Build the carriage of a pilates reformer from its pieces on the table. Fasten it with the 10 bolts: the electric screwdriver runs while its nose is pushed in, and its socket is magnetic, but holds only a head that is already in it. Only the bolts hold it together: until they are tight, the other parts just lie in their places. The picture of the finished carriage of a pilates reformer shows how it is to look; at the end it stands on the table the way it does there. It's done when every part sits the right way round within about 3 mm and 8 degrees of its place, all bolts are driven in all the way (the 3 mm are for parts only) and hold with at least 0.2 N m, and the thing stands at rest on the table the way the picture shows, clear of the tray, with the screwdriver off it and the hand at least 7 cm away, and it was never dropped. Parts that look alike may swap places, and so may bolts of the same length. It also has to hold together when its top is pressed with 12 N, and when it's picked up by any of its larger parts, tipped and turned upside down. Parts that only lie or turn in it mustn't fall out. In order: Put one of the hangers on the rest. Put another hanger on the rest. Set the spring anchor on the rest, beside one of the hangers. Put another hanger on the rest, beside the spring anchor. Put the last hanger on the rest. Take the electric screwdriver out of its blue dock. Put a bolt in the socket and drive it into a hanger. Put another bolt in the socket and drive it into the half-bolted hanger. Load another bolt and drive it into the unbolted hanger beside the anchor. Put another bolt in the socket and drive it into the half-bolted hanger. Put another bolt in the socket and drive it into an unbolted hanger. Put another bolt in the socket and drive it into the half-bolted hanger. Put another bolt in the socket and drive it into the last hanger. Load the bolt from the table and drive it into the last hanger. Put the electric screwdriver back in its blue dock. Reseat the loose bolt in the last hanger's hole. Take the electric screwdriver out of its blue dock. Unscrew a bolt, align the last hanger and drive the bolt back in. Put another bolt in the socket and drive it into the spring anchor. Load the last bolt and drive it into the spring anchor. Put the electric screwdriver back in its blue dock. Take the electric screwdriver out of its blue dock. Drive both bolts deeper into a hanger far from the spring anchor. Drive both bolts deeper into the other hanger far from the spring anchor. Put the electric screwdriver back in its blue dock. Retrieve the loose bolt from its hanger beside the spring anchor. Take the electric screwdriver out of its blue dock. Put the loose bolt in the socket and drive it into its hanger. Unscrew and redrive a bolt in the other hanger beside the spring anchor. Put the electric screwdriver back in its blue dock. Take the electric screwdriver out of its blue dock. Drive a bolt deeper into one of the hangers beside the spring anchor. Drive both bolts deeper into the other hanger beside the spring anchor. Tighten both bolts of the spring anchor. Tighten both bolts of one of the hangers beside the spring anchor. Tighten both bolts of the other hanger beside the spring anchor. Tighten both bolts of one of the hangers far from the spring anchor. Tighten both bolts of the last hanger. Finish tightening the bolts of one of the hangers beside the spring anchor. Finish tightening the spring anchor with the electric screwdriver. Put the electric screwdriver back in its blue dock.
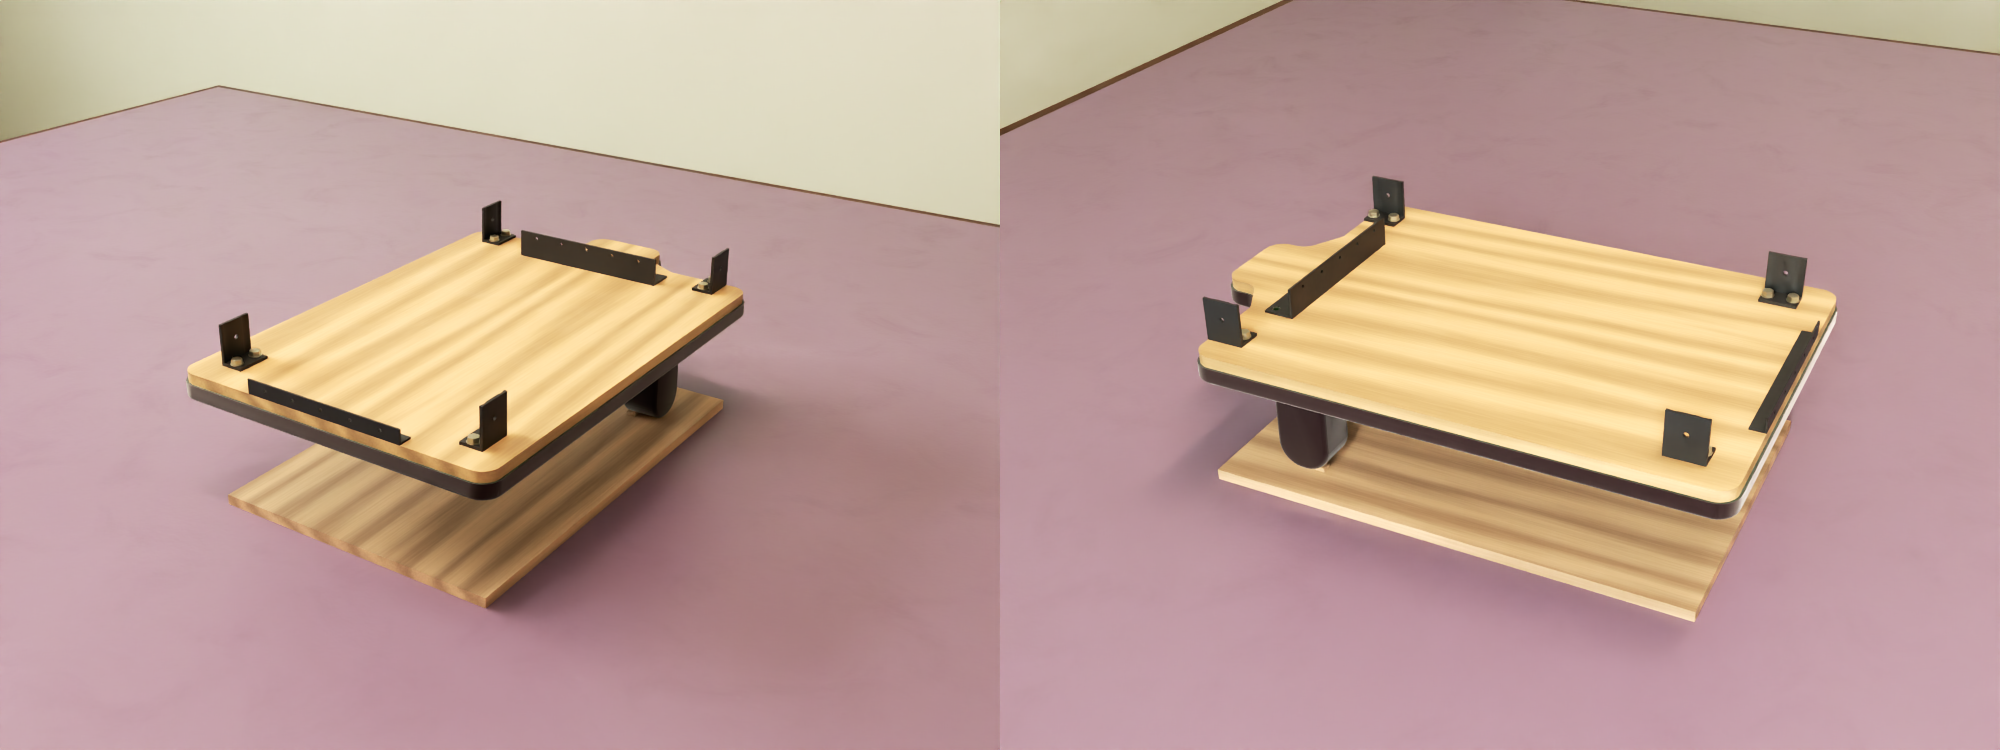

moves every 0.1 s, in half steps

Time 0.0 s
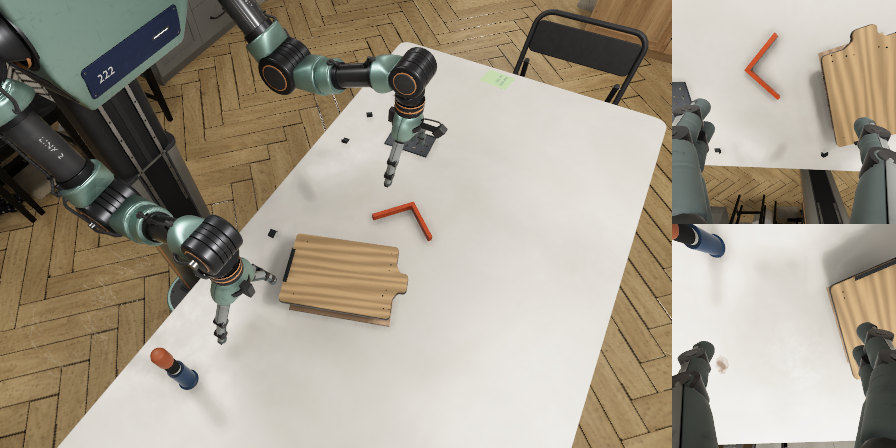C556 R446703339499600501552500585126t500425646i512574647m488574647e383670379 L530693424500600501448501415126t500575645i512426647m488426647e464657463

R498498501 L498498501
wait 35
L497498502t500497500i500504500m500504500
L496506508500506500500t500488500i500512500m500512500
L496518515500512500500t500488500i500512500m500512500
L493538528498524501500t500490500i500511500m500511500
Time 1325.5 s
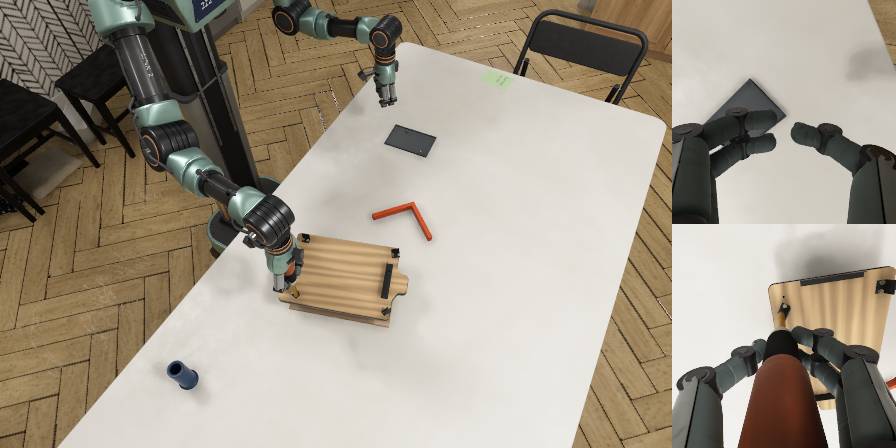C556 R464722366502600505530495595019t500478645i512514646m488513646e404668417 L526739527501600500469500595011t500514630i512486631m488486631e458688568

hold
hold
hold
hold
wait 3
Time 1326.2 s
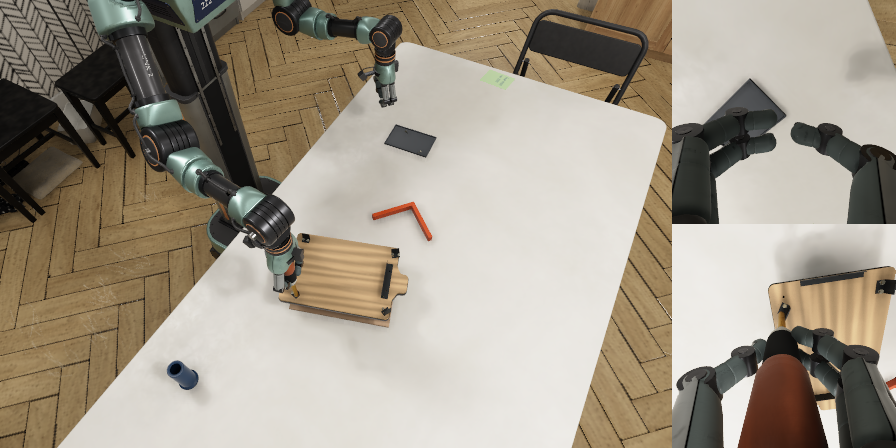C556 R464722366502600505530495595019t500478645i512514646m488513646e404668417 L526739527501600500469500595011t500514630i512486631m488486631e458688568

hold
hold
hold
hold
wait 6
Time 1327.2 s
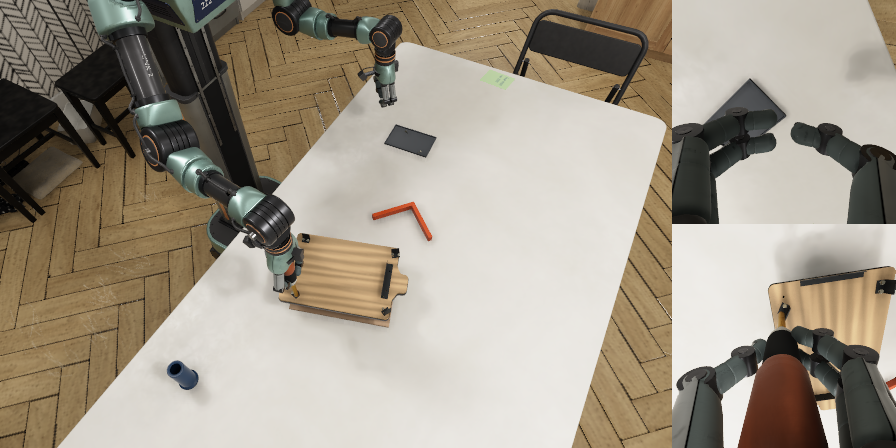C556 R464722366502600505530495595019t500478645i512514646m488513646e404668417 L526739527501600500469500595011t500514630i512486631m488486631e458688568

hold
hold
hold
hold
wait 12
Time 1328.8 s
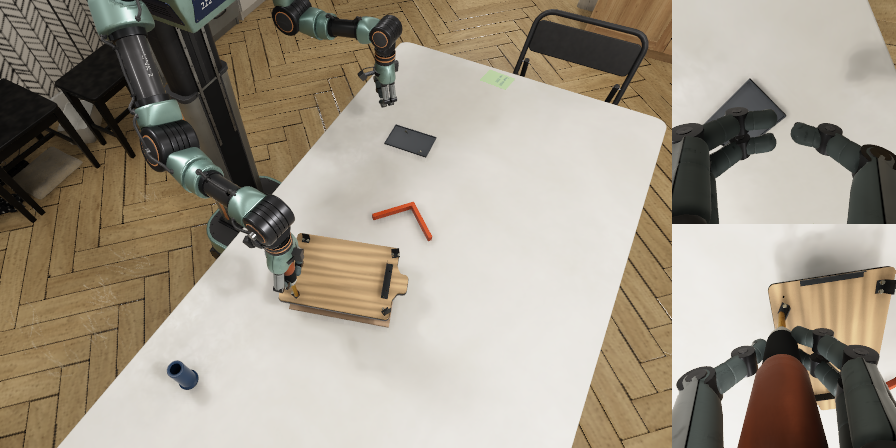C556 R464722366502600505530495595019t500478645i512514646m488513646e404668417 L526739527501600500469500595011t500514630i512486631m488486631e458688568

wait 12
Rm500475487
hold
R497496502
R494496502
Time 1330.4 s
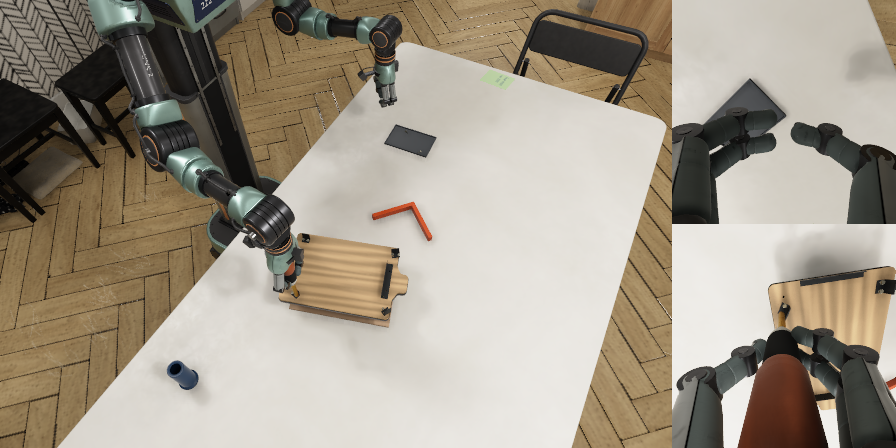C556 R464722366502600505530495595019t500478645i512514646m488513646e404668417 L526739527501600500469500595011t500514630i512486631m488486631e458688568

R494496502499500498500
R493494500
R491494502499500498500
R491494502499500498500
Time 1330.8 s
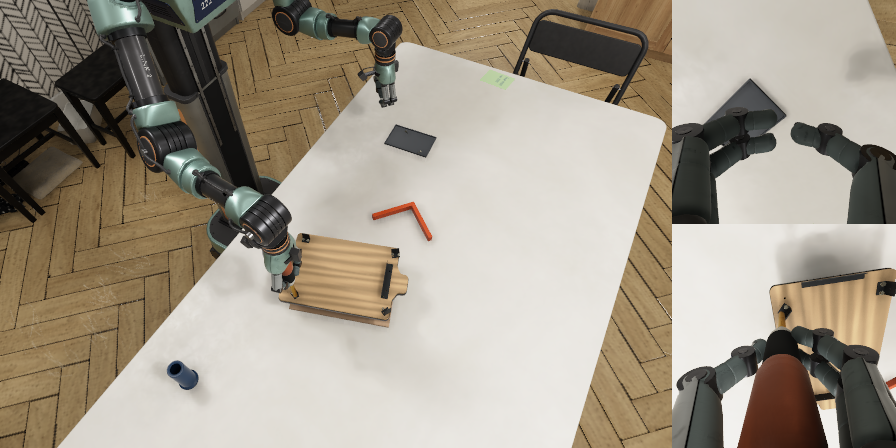C556 R463722365503600504529495595019t500478645i512514646m488513646e402669417 L526739527501600500469500595011t500514630i512486631m488486631e458688568

R492496503
R494496502499500498500
R494496502
R492494503
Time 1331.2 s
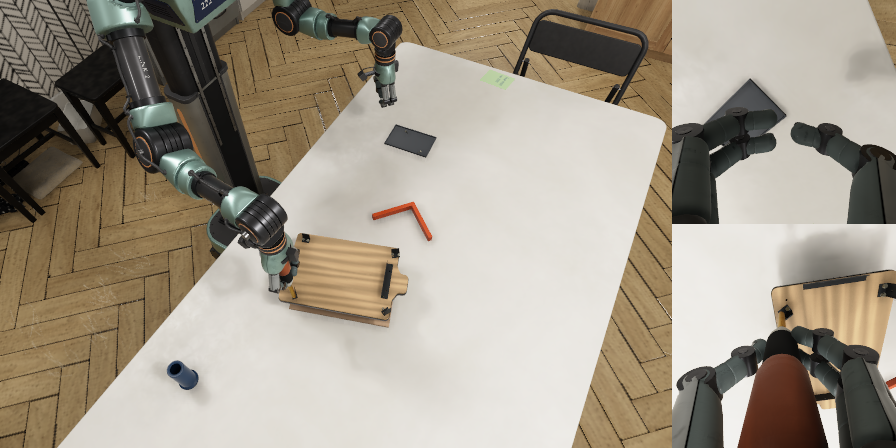C556 R462722365504600504529495595019t500478645i512514646m488513646e400669417 L526739527501600500469500595011t500514630i512486631m488486631e458688568

R491494504498500501500
R491496504
R492498506497500500500
R494496505
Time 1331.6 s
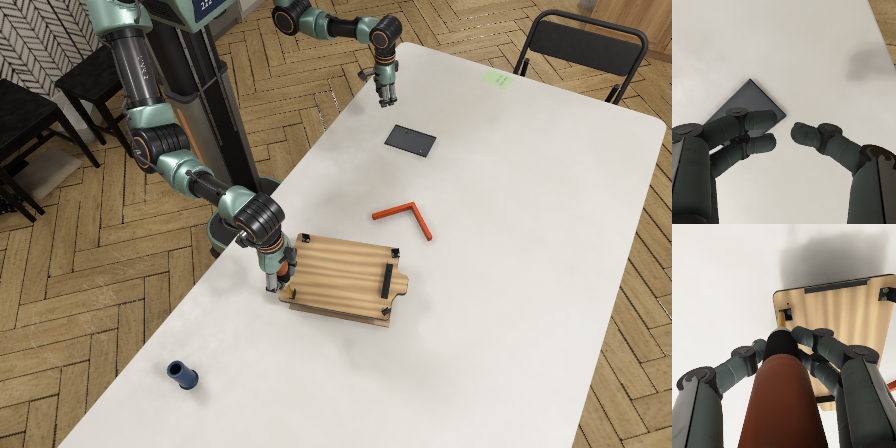C556 R461722366504600502529497596019t500478645i512514646m488513646e398670417 L526739527501600500469500595011t500514630i512486631m488486631e458688568

R494496505
R494496505
R495496506498500501500
R495496506
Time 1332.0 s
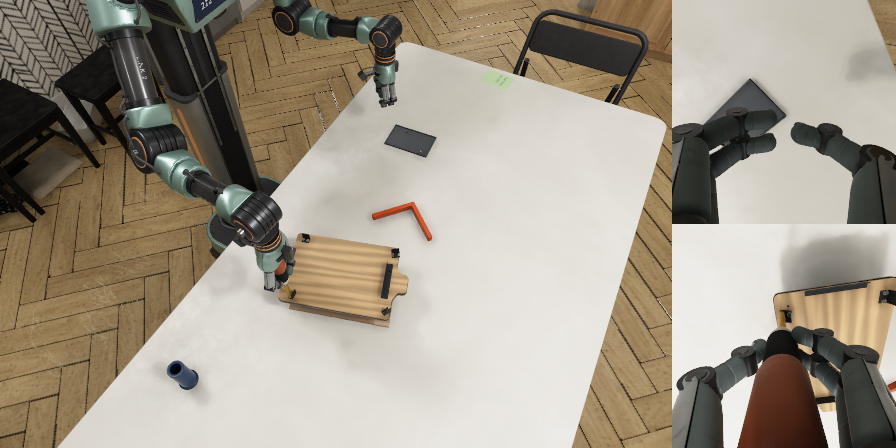C556 R459722366504600502529497596019t500478645i512514646m488513646e397670417 L526739527501600500469500595011t500514630i512486631m488486631e458688568

hold
hold
hold
hold
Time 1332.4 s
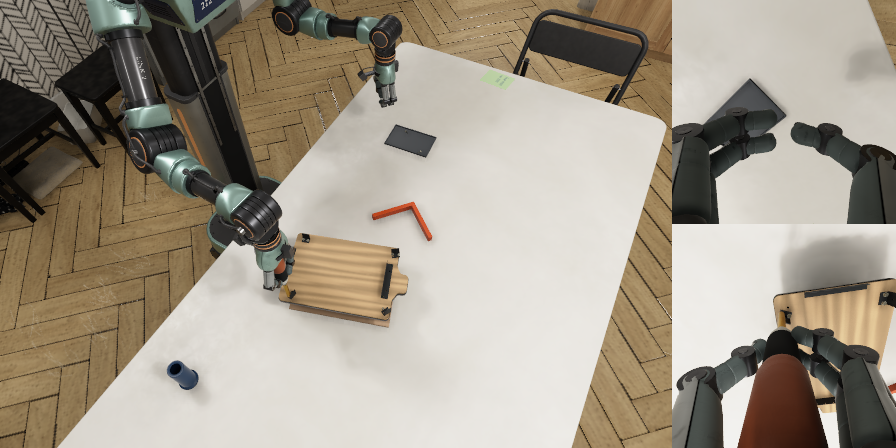C556 R459722366503600501529498596019t500478645i512514646m488513646e396671417 L526739527501600500469500595011t500514630i512486631m488486631e458688568

hold
hold
hold
hold
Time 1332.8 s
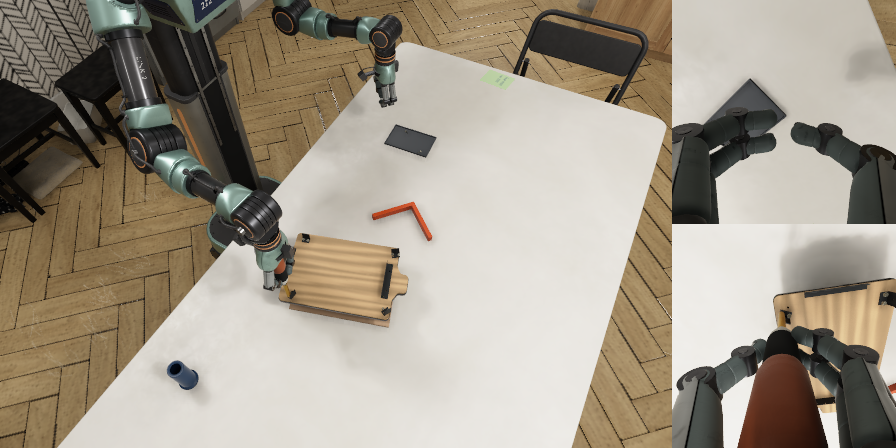C556 R459722366503600501529498596019t500478645i512514646m488513646e396671417 L526739527501600500469500595011t500514630i512486631m488486631e458688568

hold
hold
hold
hold
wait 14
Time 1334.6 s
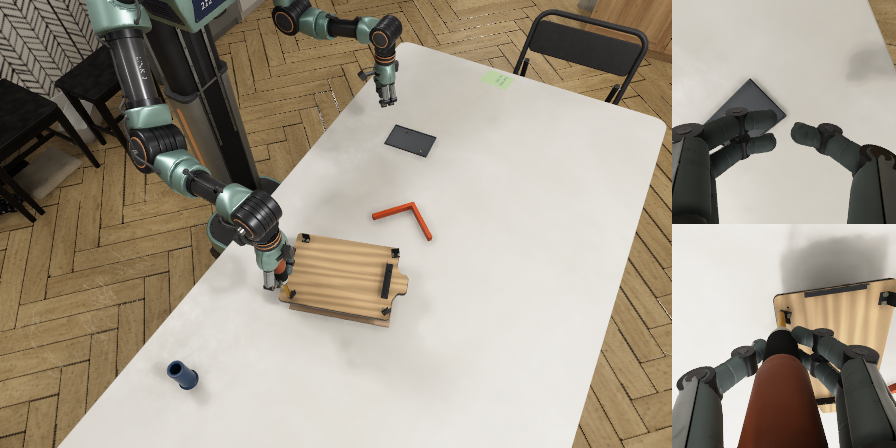C556 R459722366503600501529498596019t500478645i512515646m488513646e396671417 L526739527501600500469500595011t500514630i512486631m488486631e458688568

hold
hold
hold
hold
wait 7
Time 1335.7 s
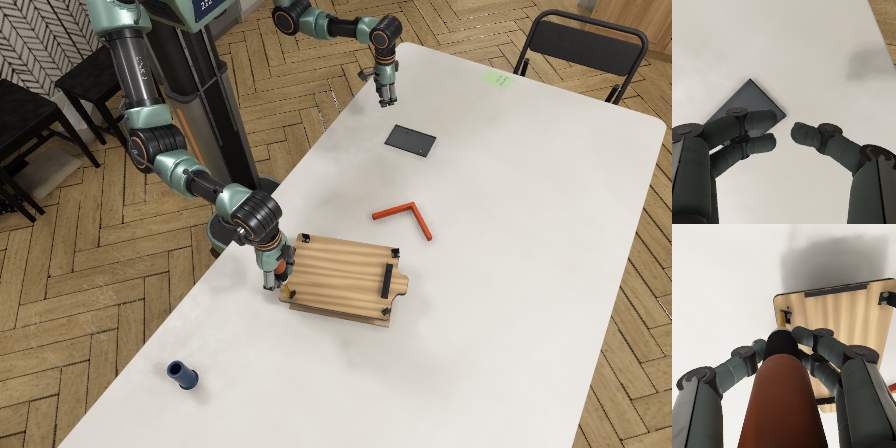C556 R459722366503600501529498596019t500478645i512515646m488513646e396671417 L526739527501600500469500595011t500514630i512486631m488486631e458688568

hold
hold
hold
hold
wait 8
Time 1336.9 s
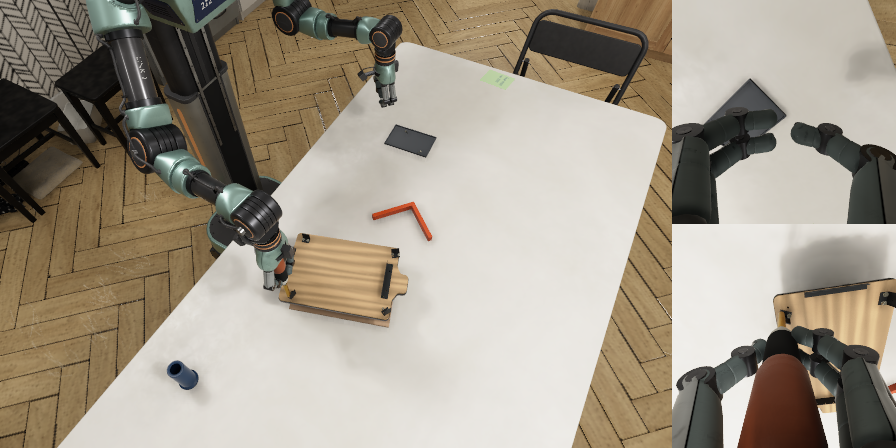C556 R459722366503600501529498596019t500478645i512515646m488513646e396671417 L526739527501600500469500595011t500514630i512486631m488486631e458688568

hold
hold
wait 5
R498496504
R498496507498500501500
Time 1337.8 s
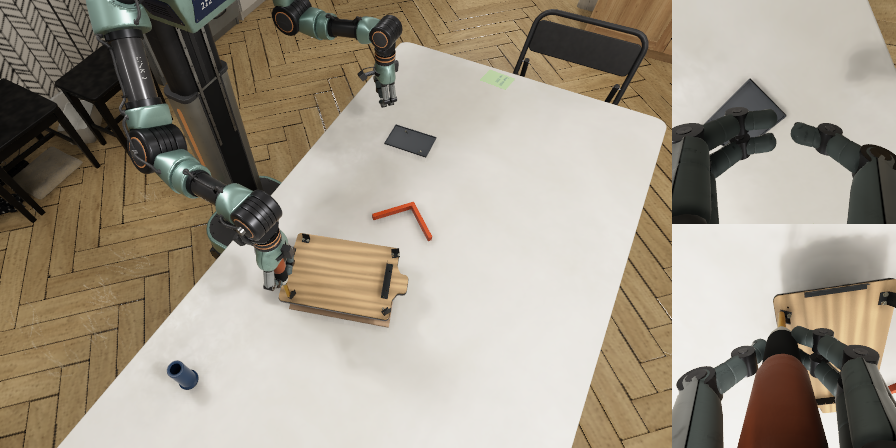C556 R459722366503600501529498596019t500478645i512514646m488513646e396671417 L526739527501600500469500595011t500514630i512486631m488486631e458688568

R498494507
R498496507498500501500
R496496508498500501500
R497496510498500501500
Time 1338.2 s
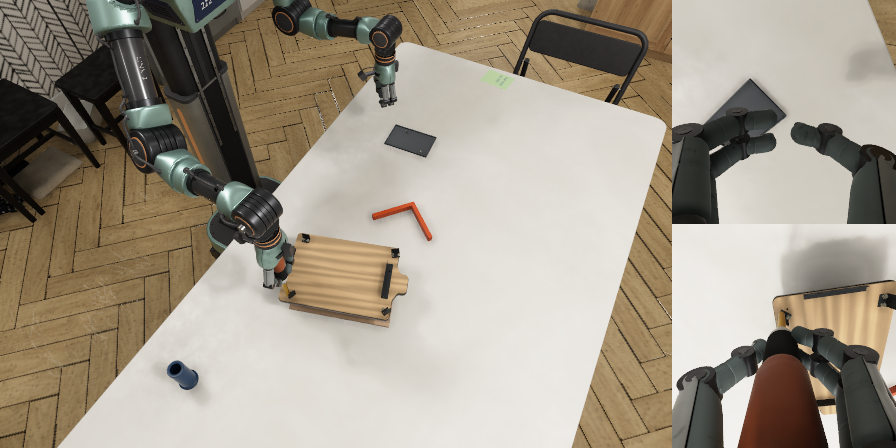C556 R459722367502600500530499596019t500478645i512515646m488513646e396671418 L526739527501600500469500595011t500514630i512486631m488486631e458688568

R499496508498500501500
R499496508
hold
R499496508500500503500
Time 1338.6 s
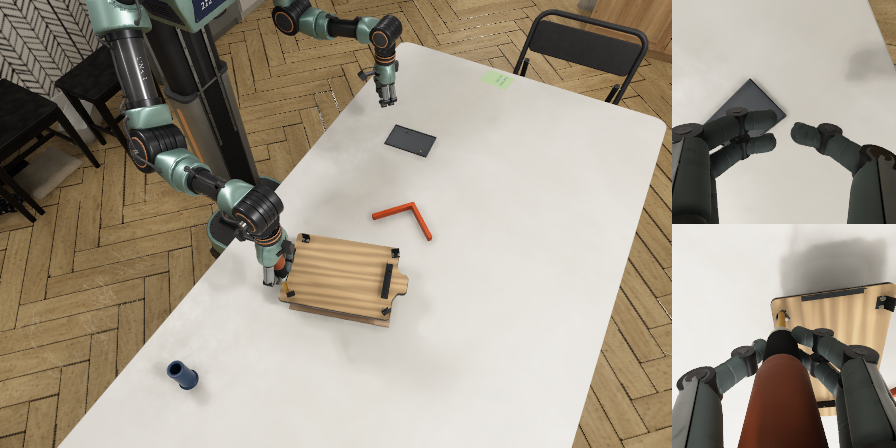C556 R459722369502600500530500596019t500478645i512515646m488513646e396672419 L526739527501600500469500595011t500514630i512486631m488486631e458688568

R499496508
R500496507
R500496507
R500496507
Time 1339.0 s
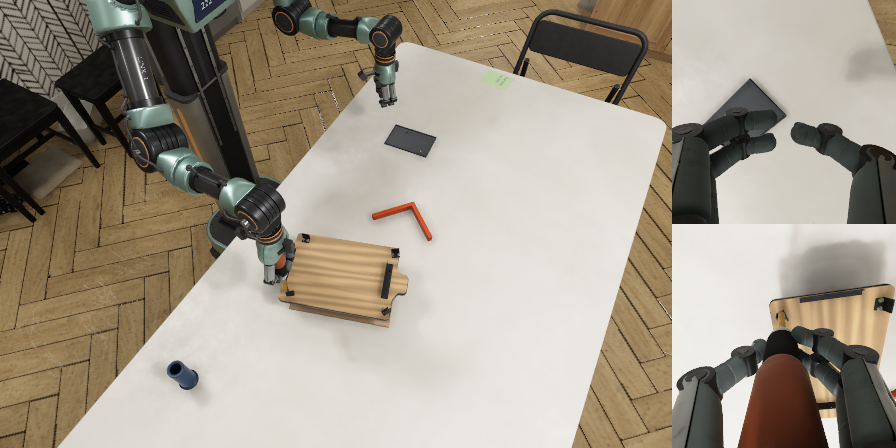C556 R459722369500600499530500596019t500478645i512515646m488513646e396672420 L526739527501600500469500595011t500514630i512486631m488486631e458688568

R500496507
hold
hold
hold
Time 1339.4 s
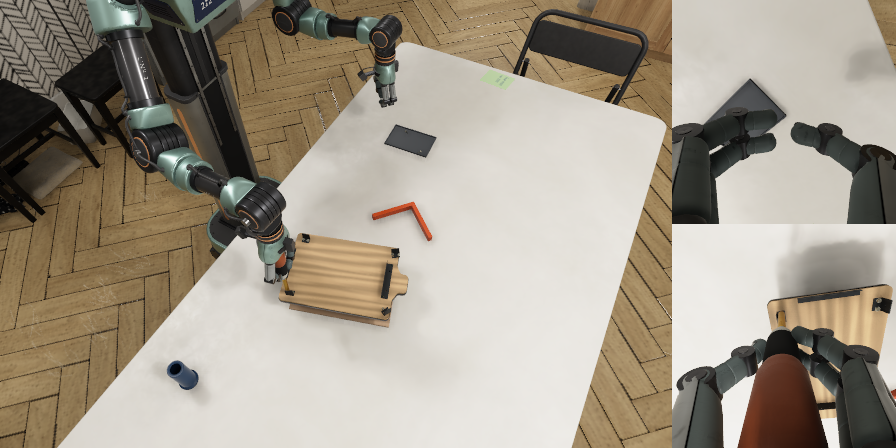C556 R459722370500600500530500596019t500478645i512515646m488513646e396672420 L526739527501600500469500595011t500514630i512486631m488486631e458688568

hold
hold
hold
hold
hold
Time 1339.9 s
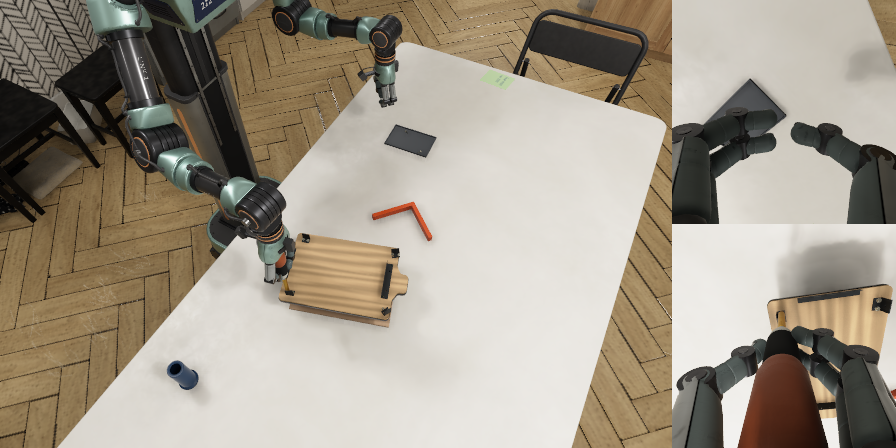C556 R459722370500600500530500596019t500478645i512515646m488513646e396672420 L526739527501600500469500595011t500514630i512486631m488486631e458688568

hold
hold
hold
hold
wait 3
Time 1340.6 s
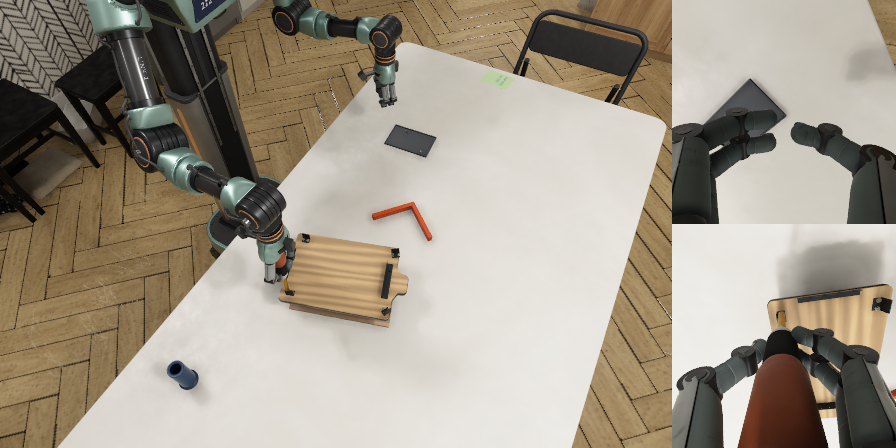C556 R459722370500600500530500596019t500478645i512515646m488513646e396672420 L526739527501600500469500595011t500514630i512486631m488486631e458688568

hold
hold
hold
hold
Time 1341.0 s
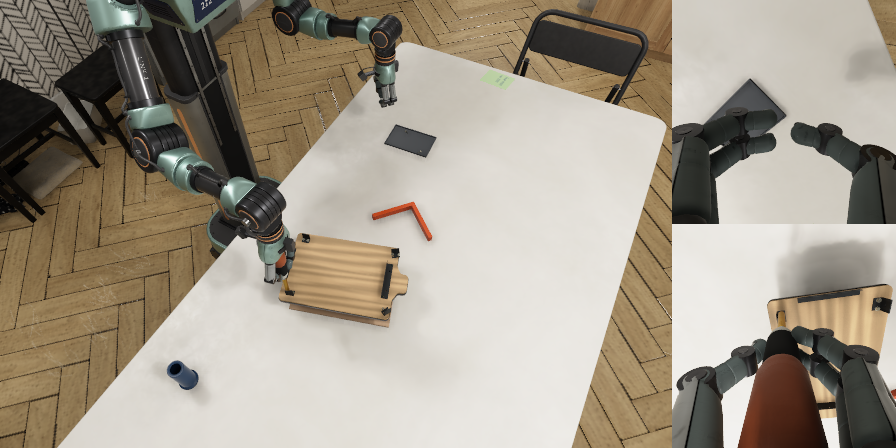C556 R459722370500600500530500596019t500478645i512515646m488513646e396672420 L526739527501600500469500595011t500514630i512486631m488486631e458688568

hold
hold
hold
hold
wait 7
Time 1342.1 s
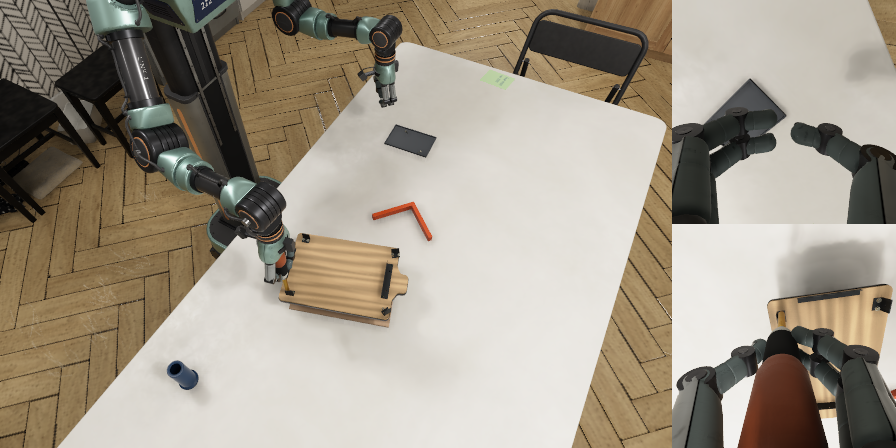C556 R459722370500600500530500596019t500478645i512515646m488513646e396672420 L526739527501600500469500595011t500514630i512486631m488486631e458688568

hold
hold
hold
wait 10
R498496504
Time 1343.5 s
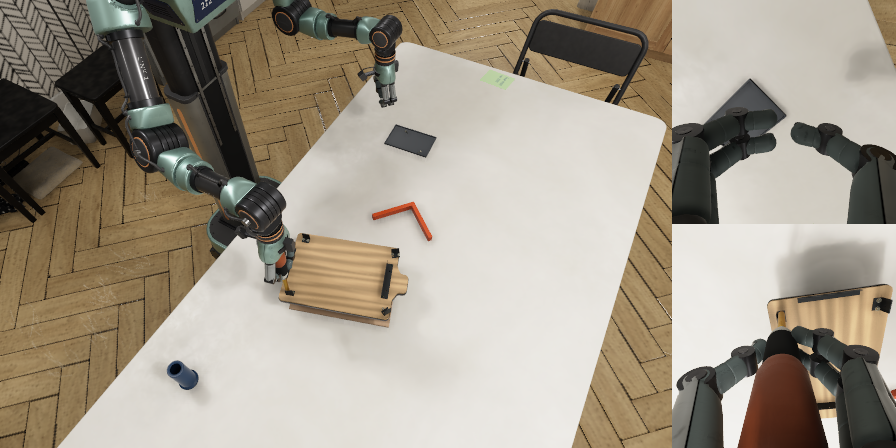C556 R459722370500600500530500596019t500478645i512515646m488513646e396672420 L526739527501600500469500595011t500514630i512486631m488486631e458688568

hold
hold
R498498501
hold
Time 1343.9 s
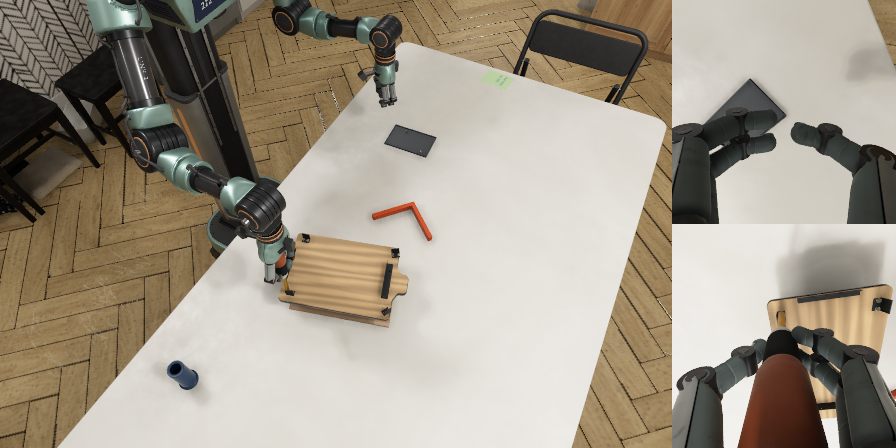C556 R459723370500600500530500596019t500478645i512515646m488513646e396673420 L526739527501600500469500595011t500514630i512486631m488486631e458688568

hold
hold
hold
hold
hold
hold
hold
hold
hold
hold
hold
hold
hold
hold
hold
hold
hold
hold
hold
hold
hold
hold
hold
hold
hold
Rm500475488
hold
hold
hold
hold
hold
hold
hold
hold
hold
hold
hold
hold
hold
hold
hold
hold
hold
Rm500475487
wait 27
R499496506
hold
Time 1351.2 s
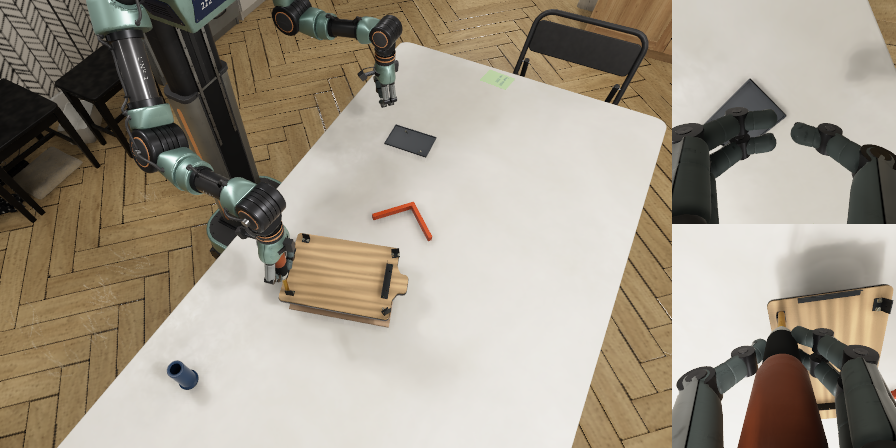C556 R459723370500600499530500596018t500478645i512515646m488513646e396673420 L526739527501600500469500595011t500514630i512486631m488486631e458688568

R499496506
R498496504
R498498504
hold
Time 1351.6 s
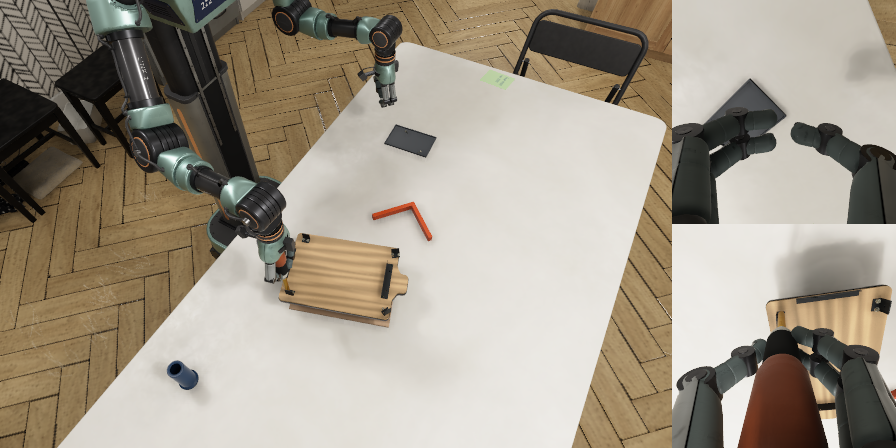C556 R459723371500600499530500596018t500478645i512515646m488513646e396673420 L526739527501600500469500595011t500514630i512486631m488486631e458688568

hold
hold
hold
hold
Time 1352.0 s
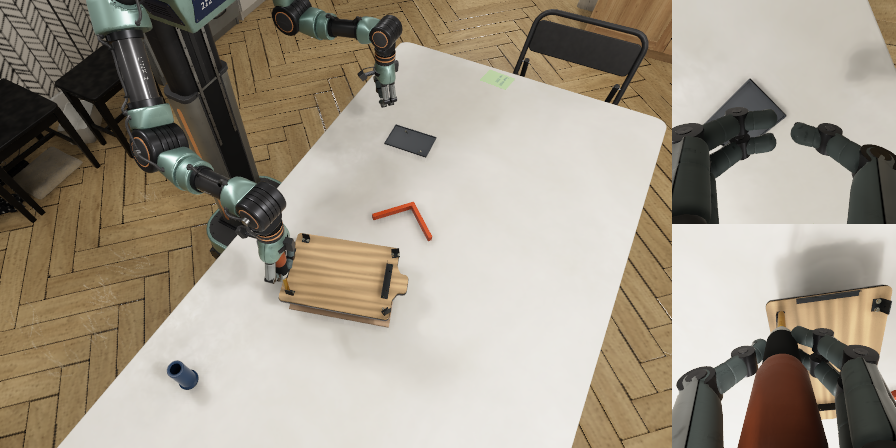C556 R459723371500600499530500596018t500478645i512515646m488513646e396673420 L526739527501600500469500595011t500514630i512486631m488486631e458688568

hold
hold
R497498502
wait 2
R500498503
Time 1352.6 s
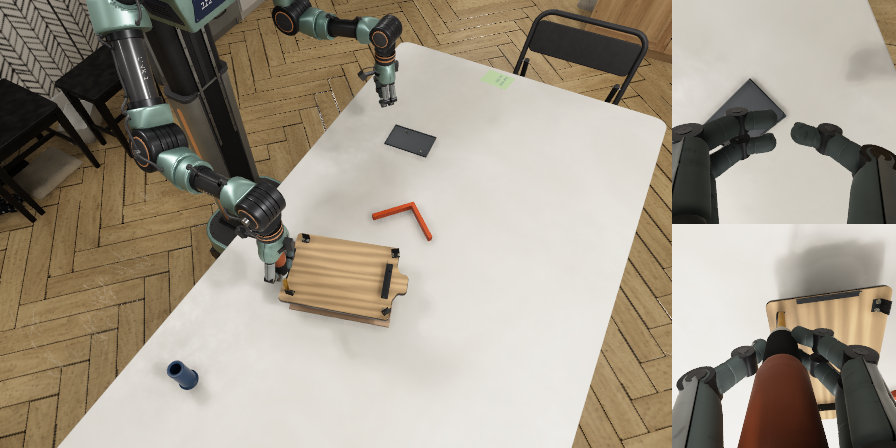C556 R459723371501600499529500596018t500478645i512515646m488513646e396673420 L526739527501600500469500595011t500514630i512486631m488486631e458688568

hold
hold
hold
hold
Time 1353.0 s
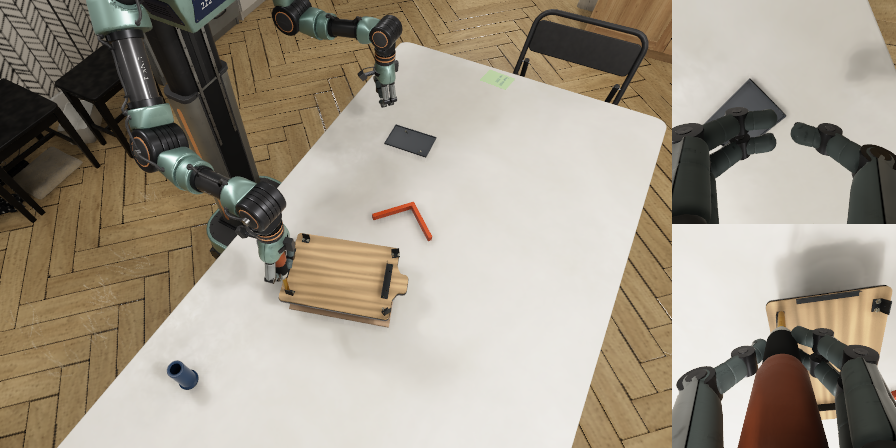C556 R459723371500600499530500596018t500478645i512515646m488513646e396673420 L526739527501600500469500595011t500514630i512486631m488486631e458688568

R498496501
hold
hold
hold
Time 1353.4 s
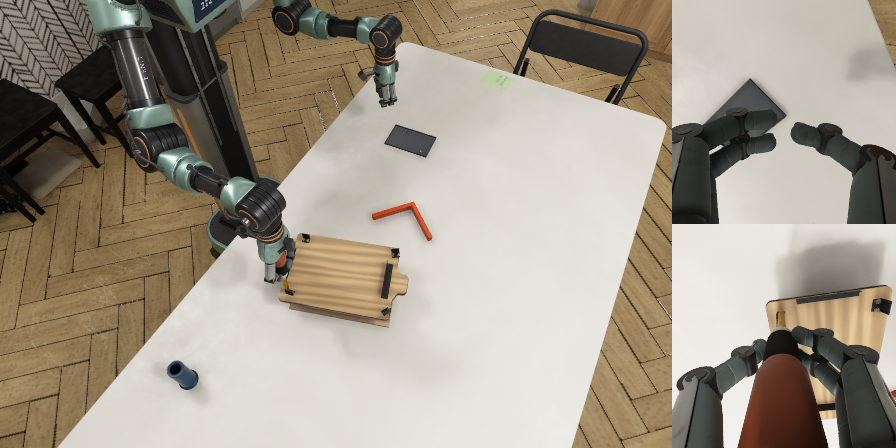C556 R459723371500600500529500596018t500478645i512515646m488513646e396673420 L526739527501600500469500595011t500514630i512486631m488486631e458688568

hold
hold
hold
hold
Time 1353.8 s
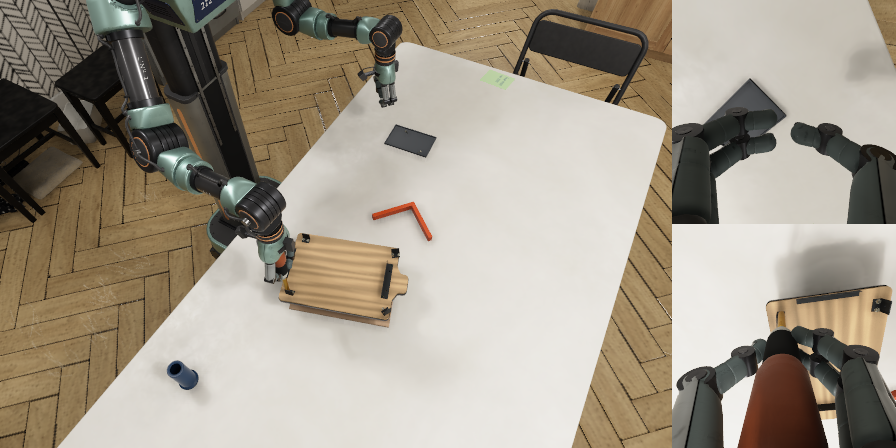C556 R459723371500600500530500596018t500478645i512515646m488513646e396673420 L526739527501600500469500595011t500514630i512486631m488486631e458688568

hold
hold
hold
hold
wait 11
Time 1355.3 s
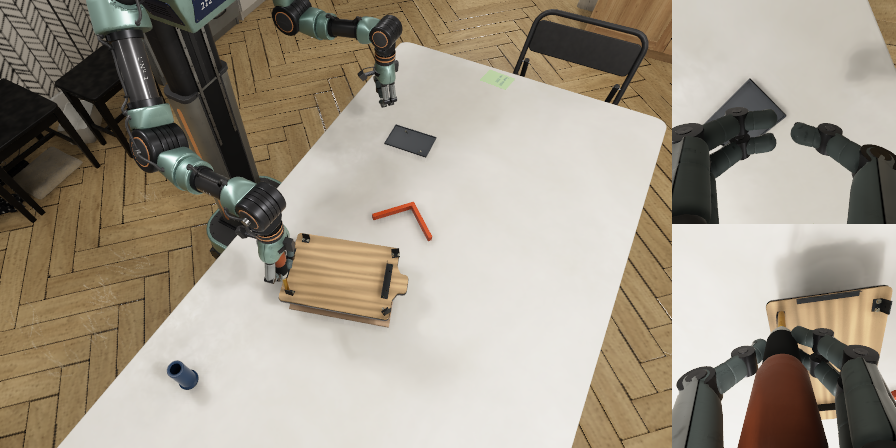C556 R459723371500600500530500596018t500478645i512515646m488513646e396673420 L526739527501600500469500595011t500514630i512486631m488486631e458688568

hold
hold
hold
hold
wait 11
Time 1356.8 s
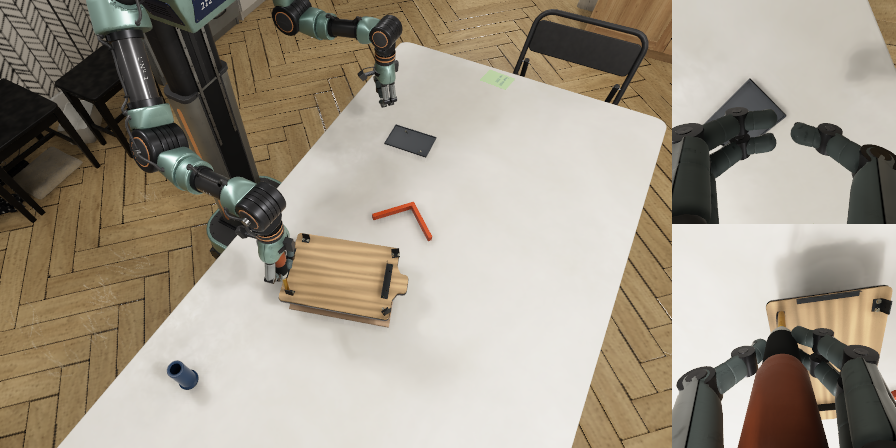C556 R459723371500600500530500596018t500478645i512515646m488513646e396673420 L526739527501600500469500595011t500514630i512486631m488486631e458688568

R497496500
hold
R496496498
R497496500
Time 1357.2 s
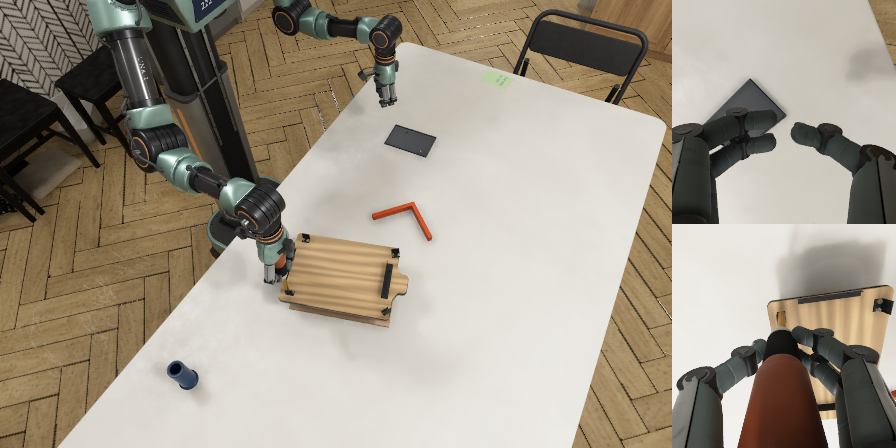C556 R459723370501600500529500596018t500478645i512515646m488513646e396673420 L526739527501600500469500595011t500514630i512486631m488486631e458688568

R499496498
hold
R497496500498500501500
R497496502
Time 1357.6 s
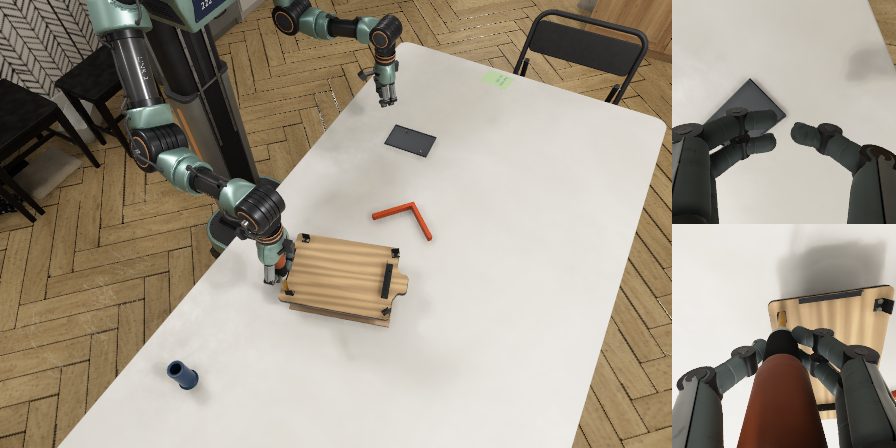C556 R459723370500600500529500596018t500478645i512515646m488513646e396672420 L526739527501600500469500595011t500514630i512486631m488486631e458688568

R498496504
R500498507
R499498508
R499498508
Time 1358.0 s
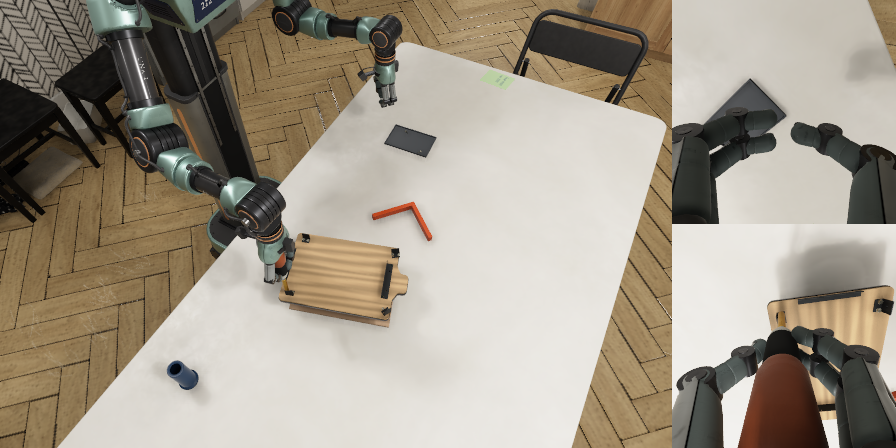C556 R459723370500600499529501596018t500478645i512515646m488513646e396673420 L526739527501600500469500595011t500514630i512486631m488486631e458688568

hold
hold
hold
hold
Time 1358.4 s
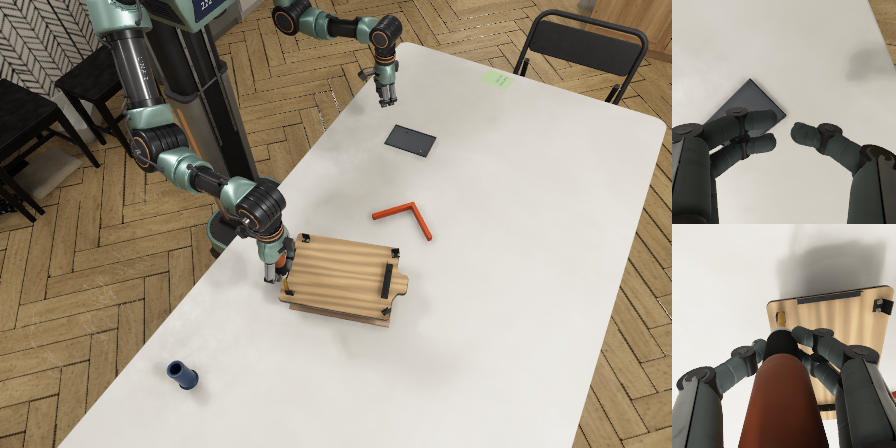C556 R459723371500600499529501596018t500478645i512515646m488513646e396673420 L526739527501600500469500595011t500514630i512486631m488486631e458688568

hold
hold
hold
hold
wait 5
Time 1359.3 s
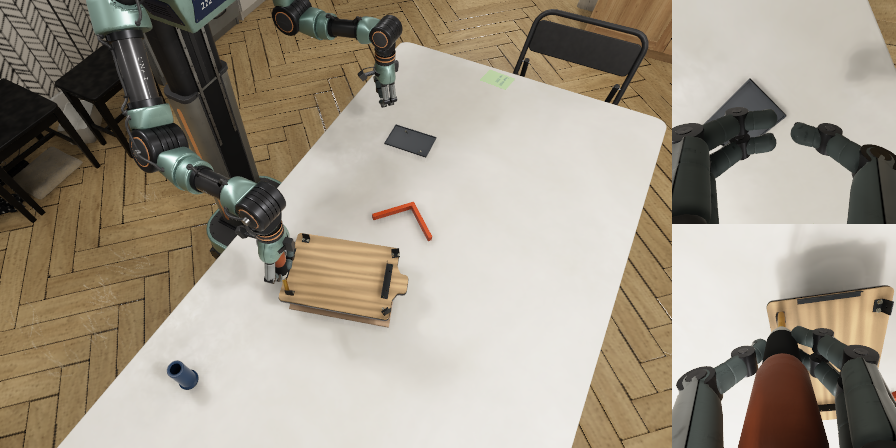C556 R459723371500600499529501596018t500478645i512515646m488513646e396673420 L526739527501600500469500595011t500514630i512486631m488486631e458688568

hold
hold
hold
hold
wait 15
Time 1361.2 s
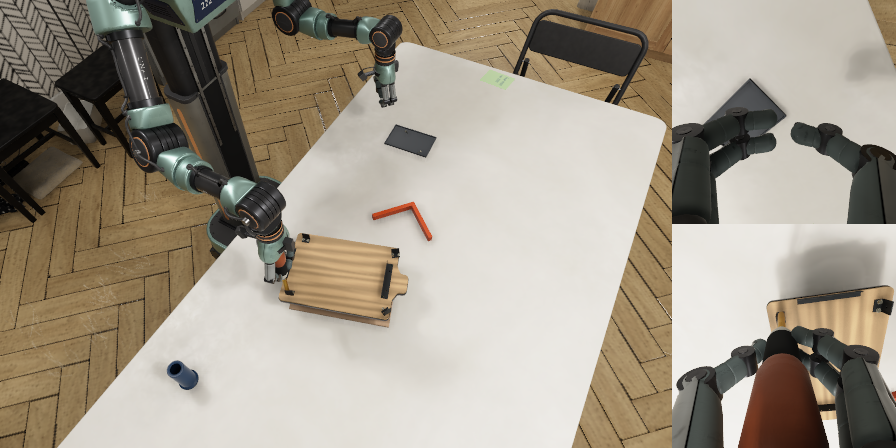C556 R459723371500600499529501596018t500478645i512515646m488513646e396673420 L526739527501600500469500595011t500514630i512486631m488486631e458688568

hold
hold
hold
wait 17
R498500501
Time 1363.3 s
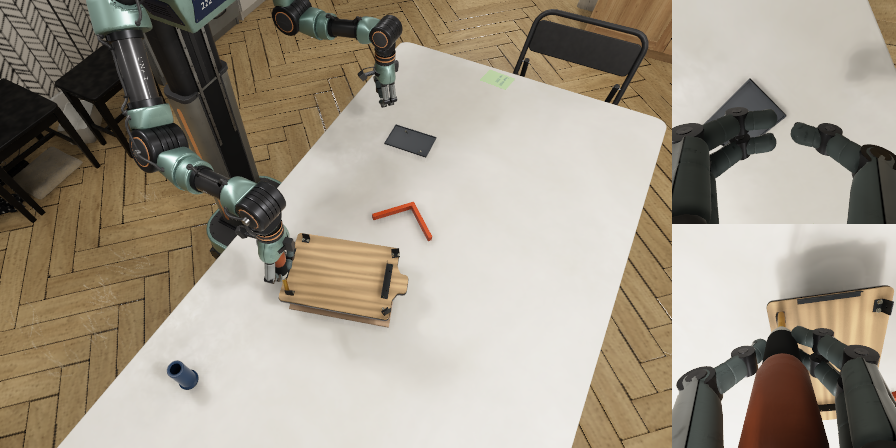C556 R459723371500600499529501596018t500478645i512515646m488513646e396673420 L526739527501600500469500595011t500514630i512486631m488486631e458688568

R498506501
R498508501
R500510503
R500510503
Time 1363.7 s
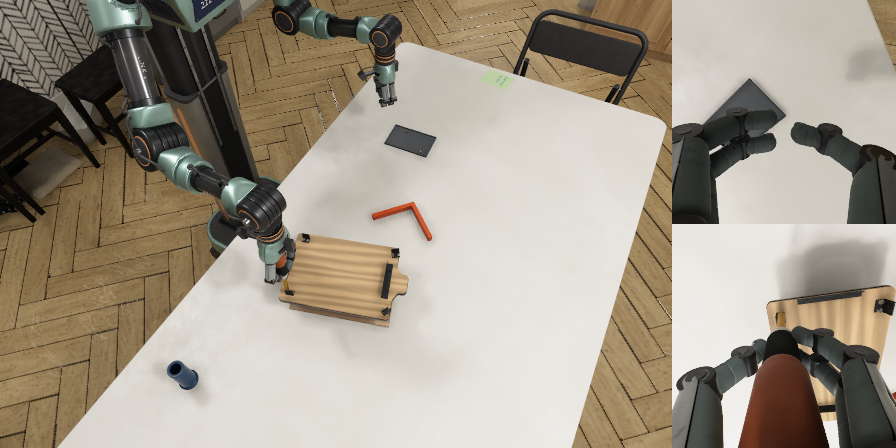C556 R459724371500600499529501596018t500478645i512514646m488513646e396673421 L526739527501600500469501595011t500514630i512486631m488486631e458688568

hold
R497508502
hold
R497508502
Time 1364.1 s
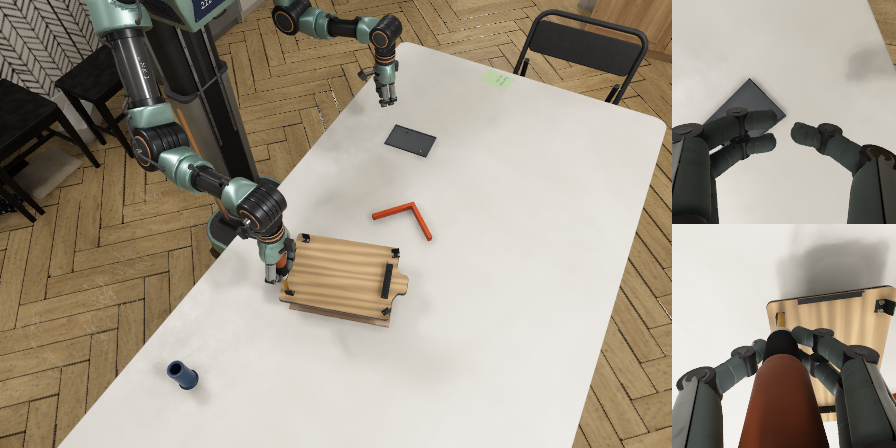C556 R459724371500600499529501596018t500478645i512514646m488513646e396673421 L526739527501600500469500595011t500514630i512486631m488486631e458688568

hold
R498510501
hold
R498504501
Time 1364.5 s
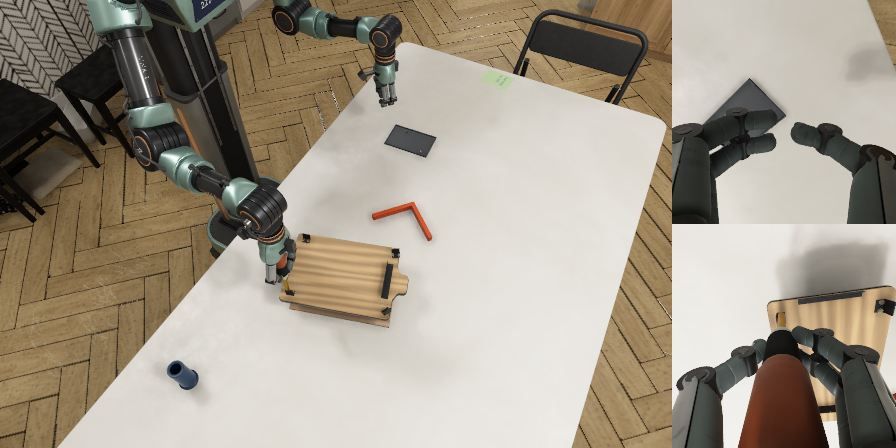C556 R459725371500600499529501596018t500478645i512515646m488513646e397673421 L526739527501600500469501595011t500514630i512486631m488486631e458688568

R496496501
R496494501
R497492500
R498494501
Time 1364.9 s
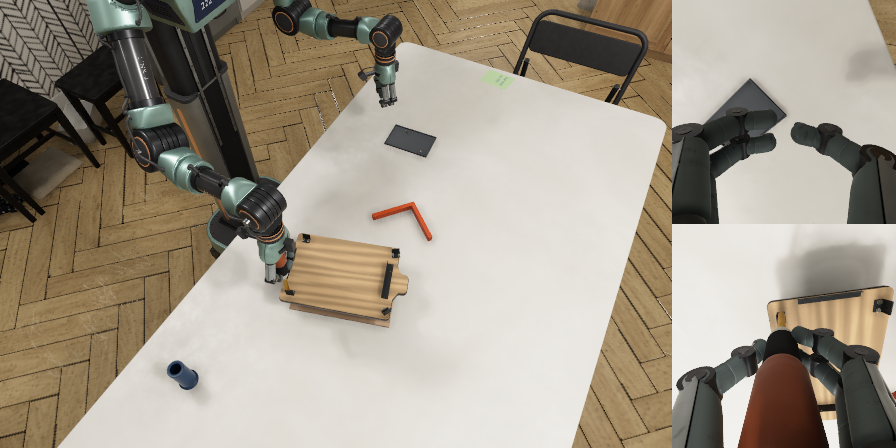C556 R459724371500600499529501596018t500478645i512515646m488513646e396673420 L526739527501600500469500595011t500514630i512486631m488486631e458688568

hold
hold
hold
R497500502
